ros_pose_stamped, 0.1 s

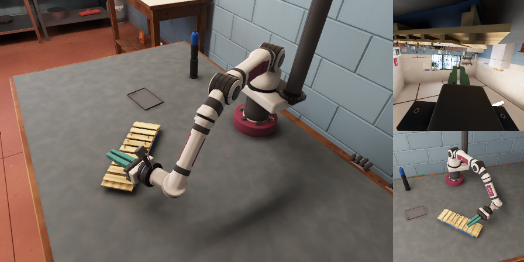R 565 -21 89, 39 -91 -15, 92 39 1, 6. Camera 667 580 685, -42 -63 -66, -85 53 4
pose: {position: {x: 0.5645, y: -0.0215, z: 0.0885}, orientation: {x: 0.422, y: 0.631, z: -0.356, w: 0.545}}
gripper: {position: 0.0060}

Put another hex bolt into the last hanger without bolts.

pose: {position: {x: 0.5685, y: -0.0093, z: 0.0731}, orientation: {x: 0.384, y: 0.647, z: -0.367, w: 0.547}}
gripper: {position: 0.0001}
